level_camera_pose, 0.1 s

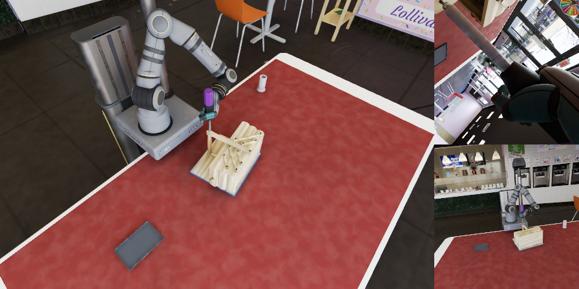R -66 678 658, -88 10 -46, 47 7 -88, 0, tips 31 55 86, 16 29 61, 5 28 60. Base. Camera 946, 1 79 61, 100 -1 0
R483669415412510454547507412000t500500500i500500500m500500500 B500500500

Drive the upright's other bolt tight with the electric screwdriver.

R484669415412510454547507412000t498507495i502508482m500510486
